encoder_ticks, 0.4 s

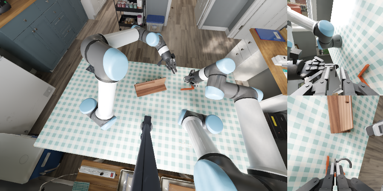R joints -9 -41 139 113 75 -115, 356 -268 233, 30 22 -93, 89 28 35, 3. L joints 28 30 77 69 32 -48, 420 -153 252, -69 -60 -41, 37 21 -91, 22. Camera -100 9 842, 42 6 -91, 15 -99 0
1949,1582,3630,3339,2903,736,3,2366,2390,2928,2832,2413,1505,22

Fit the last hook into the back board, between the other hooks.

2106,1618,3627,3453,2955,774,0,2367,2390,2932,2838,2410,1506,22
